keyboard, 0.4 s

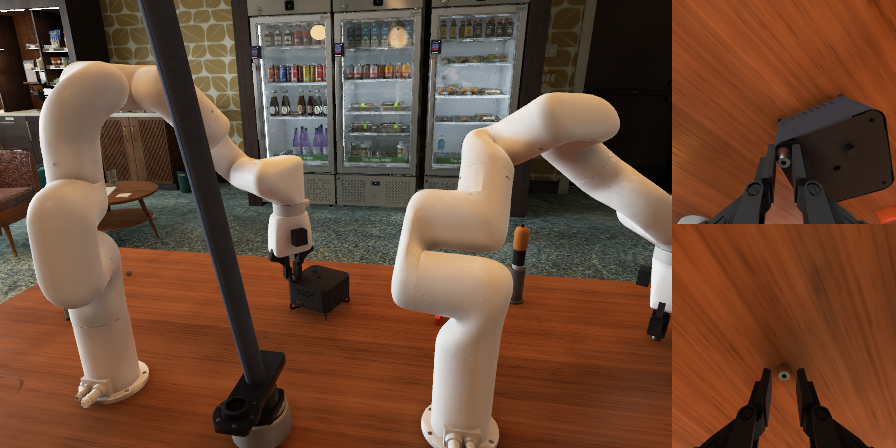R 694 542 856, 0 100 0, -66 0 -75, 26. L -118 471 1015, 0 100 0, 83 0 55, 17. Camera 582, -1 33 94, 100 2 0

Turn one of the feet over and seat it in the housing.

L> d1 f3 s1 z15
